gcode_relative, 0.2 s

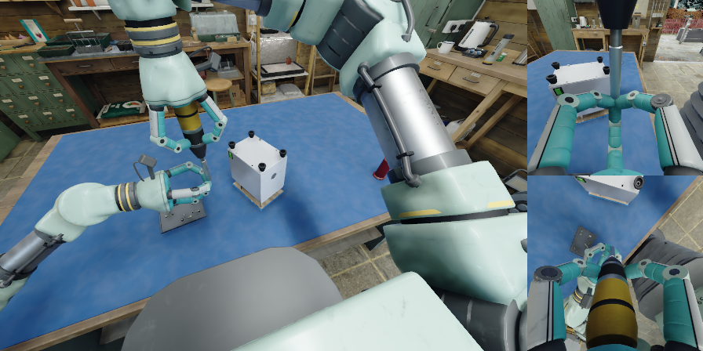R 416 8 353, 0 -3 -100, -99 -14 1, 31, tips 0 -29 134, 21 9 133, -16 8 131. L 424 4 224, 9 -98 -18, -85 -17 49, 0, tips 0 7 133, 7 -5 133, -6 -4 133. Base. Head -19 47. Camera 102 -24 567, 65 -22 -73, -32 -95 0

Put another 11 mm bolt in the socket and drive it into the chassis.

T1 G91 G1 X1.0 Y0.7 Z0.0 A0.0 B0.0 C-8.3 S16.3
